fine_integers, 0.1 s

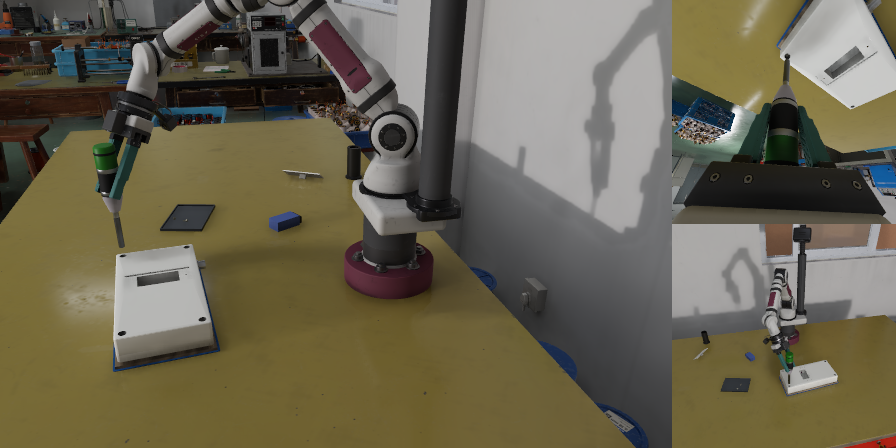R 497 -98 946, 39 31 -87, -62 79 0, 37. Camera 314 918 1303, -20 -89 -41, -97 22 0
49667,-9812,94602,-8643,24971,2278,3654

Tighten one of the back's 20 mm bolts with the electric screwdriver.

49660,-9817,94097,-8613,24889,2301,0
